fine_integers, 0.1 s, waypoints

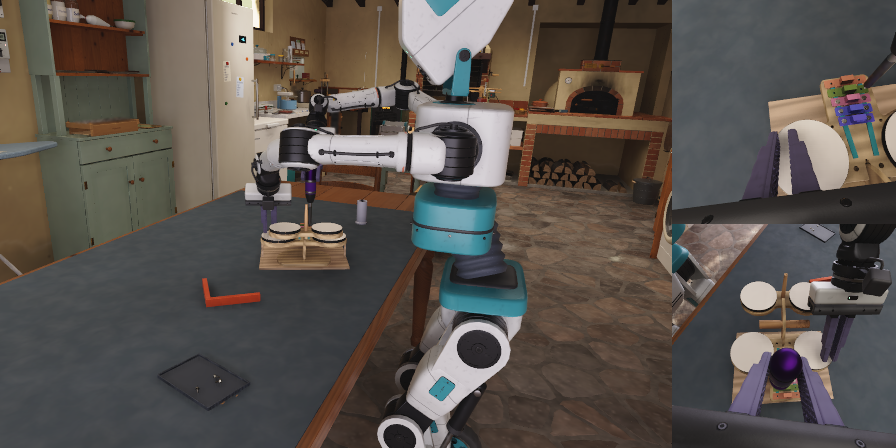R 492 -176 1004, -12 59 -80, 98 21 0, 35. L 586 -73 854, 19 -46 -86, -92 -39 0, 13. Base. Camera -5 1240 1311, 27 -92 -29, -96 -29 4
49152,-17554,100381,-16273,-20101,-5484,3469,58587,-7322,85414,23182,-15392,6234,1259,0,0,0

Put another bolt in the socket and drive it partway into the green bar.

49305,-17718,99980,-16275,-20084,-5489,2499,58557,-7308,85015,23198,-15423,6143,1267,-4,-8,0
